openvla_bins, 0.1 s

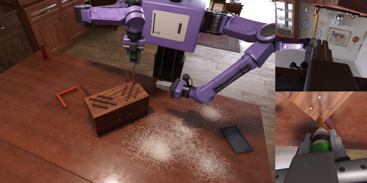R -19 -154 857, -3 73 69, -99 -11 6, 37. L 106 -36 847, -88 -24 42, -47 60 -65, 2. Base. Camera 785, 3 -72 -69

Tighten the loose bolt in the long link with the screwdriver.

128 128 128 128 128 128 73 128 128 128 128 128 128 0 128 128 128
